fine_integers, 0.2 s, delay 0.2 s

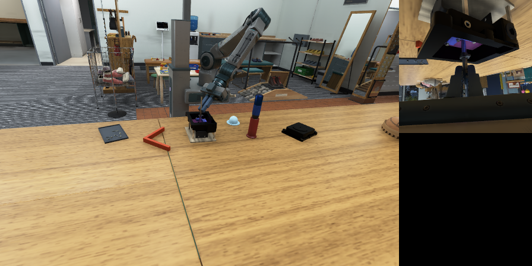R -147 -523 123, -66 -43 -62, 55 -83 -1, 7. Base. Camera -413 -1338 458, 27 84 -47, 96 -27 6
-14732,-52329,12340,25098,7627,-12202,725,0,0,0

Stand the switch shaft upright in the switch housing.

-14712,-52249,11288,25095,7620,-12192,0,-2,-1,-1
